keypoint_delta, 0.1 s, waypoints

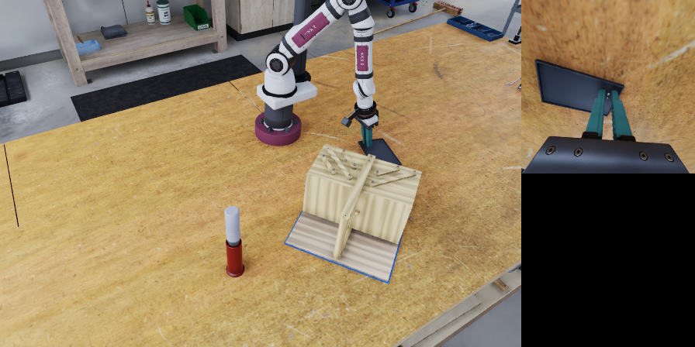R 386 863 1128, 24 96 12, -43 0 90, 11. Camera 880, 1 67 74, 100 -1 0

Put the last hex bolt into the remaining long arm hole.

R500500500495500510505500490
